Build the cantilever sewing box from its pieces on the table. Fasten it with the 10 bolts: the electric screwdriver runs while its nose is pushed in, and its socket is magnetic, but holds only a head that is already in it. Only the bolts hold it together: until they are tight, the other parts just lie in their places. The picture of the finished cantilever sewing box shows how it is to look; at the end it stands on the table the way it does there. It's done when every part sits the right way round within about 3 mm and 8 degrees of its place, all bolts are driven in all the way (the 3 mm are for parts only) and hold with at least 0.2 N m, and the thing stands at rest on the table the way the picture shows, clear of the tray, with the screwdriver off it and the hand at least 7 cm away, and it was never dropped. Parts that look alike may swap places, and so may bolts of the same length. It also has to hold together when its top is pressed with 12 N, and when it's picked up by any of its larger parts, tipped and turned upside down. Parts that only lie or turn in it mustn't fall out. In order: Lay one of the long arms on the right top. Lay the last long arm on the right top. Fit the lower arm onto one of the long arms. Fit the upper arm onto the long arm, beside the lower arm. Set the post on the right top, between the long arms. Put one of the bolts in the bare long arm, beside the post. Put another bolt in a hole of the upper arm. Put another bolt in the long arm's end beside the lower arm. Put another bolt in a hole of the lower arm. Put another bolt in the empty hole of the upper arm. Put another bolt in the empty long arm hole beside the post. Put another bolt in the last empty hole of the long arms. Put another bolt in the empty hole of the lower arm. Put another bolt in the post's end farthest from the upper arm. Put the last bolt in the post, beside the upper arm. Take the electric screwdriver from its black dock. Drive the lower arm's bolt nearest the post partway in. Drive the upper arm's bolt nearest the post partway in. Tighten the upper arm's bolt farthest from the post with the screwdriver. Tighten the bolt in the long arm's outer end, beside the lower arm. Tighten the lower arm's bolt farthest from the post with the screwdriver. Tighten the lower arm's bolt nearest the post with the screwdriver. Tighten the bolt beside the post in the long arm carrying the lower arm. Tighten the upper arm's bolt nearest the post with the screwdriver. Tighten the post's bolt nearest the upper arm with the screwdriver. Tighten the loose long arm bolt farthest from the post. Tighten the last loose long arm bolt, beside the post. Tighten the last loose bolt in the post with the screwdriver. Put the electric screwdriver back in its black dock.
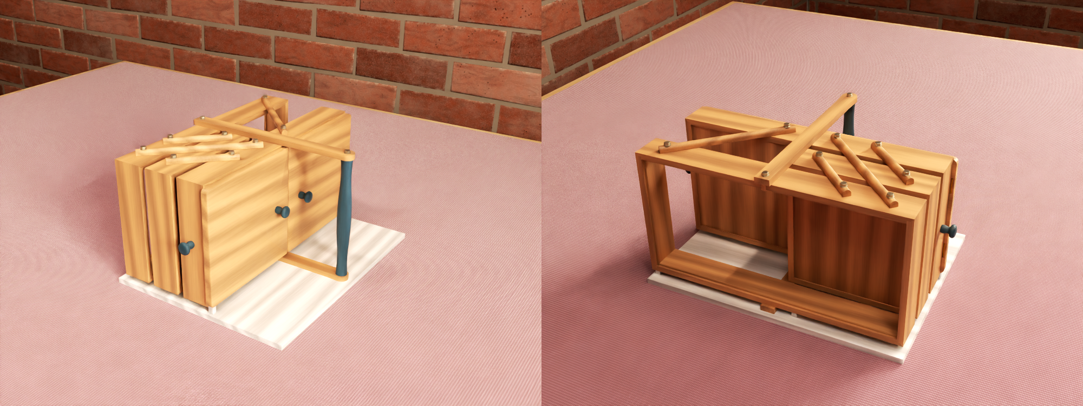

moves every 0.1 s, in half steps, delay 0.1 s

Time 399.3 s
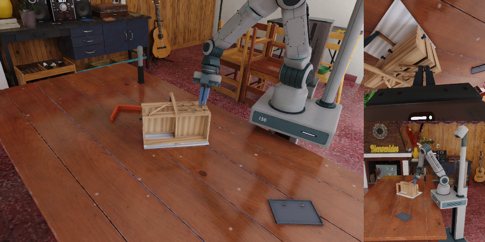C531 R527628497484591461591498459006e589514486

hold
R500500500
hold
hold
hold
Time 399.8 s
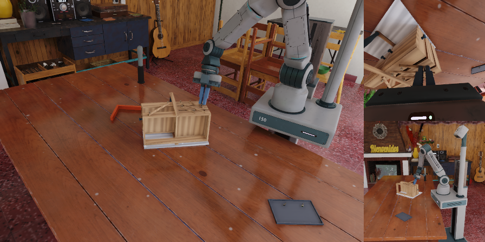C531 R528628497484590461591498459006e589514486

hold
hold
hold
hold
hold
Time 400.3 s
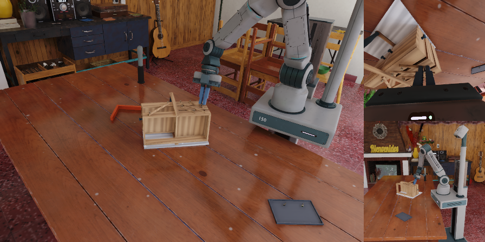C531 R528628497484590461591498459006e589514486

hold
hold
hold
hold
hold
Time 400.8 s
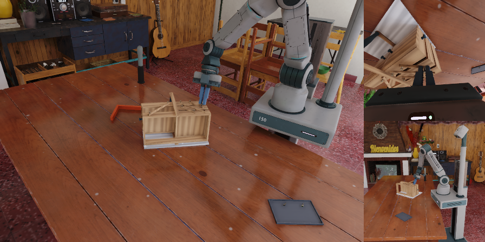C531 R528628497484590461591498459006e589514486

hold
hold
hold
hold
hold
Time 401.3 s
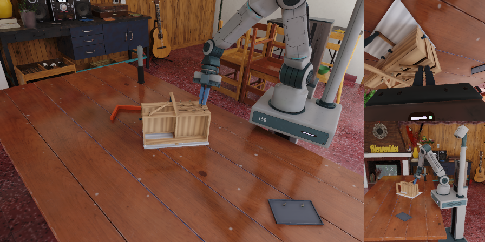C531 R528628497484590461591498459006e589514486

hold
hold
hold
hold
hold
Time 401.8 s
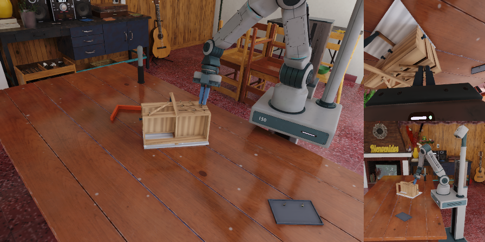C531 R528628497484590461591498459006e589514486

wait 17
R500504500
R500506500
R501506502
R503504501500500500514
R502502499500500500505
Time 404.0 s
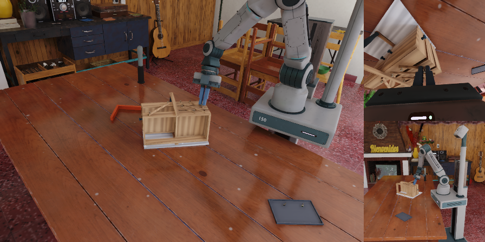C531 R528629498484591461591498459012e589514486

R500498500500500500494
R498486501
R499474498
R503460486507500497497e544484497
R506456470515500494500
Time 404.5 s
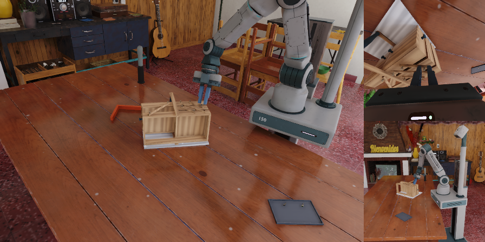C531 R528626497484591461591498459015e593512486

R509470439521500492500
R513486414522500492500e554504446
R517498402524500491500
R521498401522500492500
R521498402522500490500e545532419
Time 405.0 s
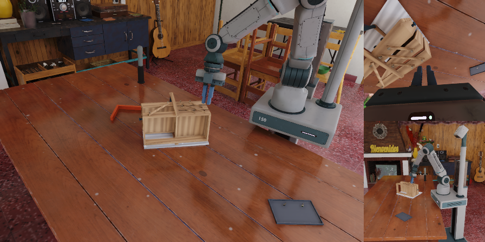C531 R531620479491597479591500459012e607513473

R517498402522500490500
R514498405522500492500
R514498416521500492500
R511498438514500493500
R506498459509500495500
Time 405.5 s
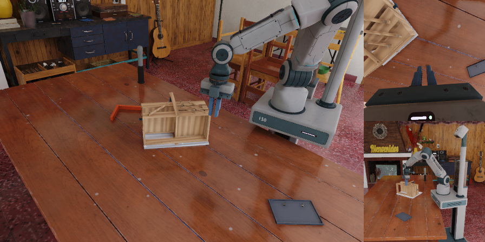C531 R535619456498600497591501459012e615523456

R502498482
hold
hold
R501500502
hold
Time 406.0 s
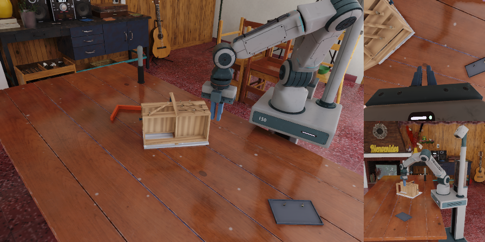C531 R536619452500600500591500459012e616524454

B501500502
R504500494500498500500e506504493 B507500513
R516500479500494500500 B517500530
R531502457500488500500 B527501550
R543502448500486500500 B534502563
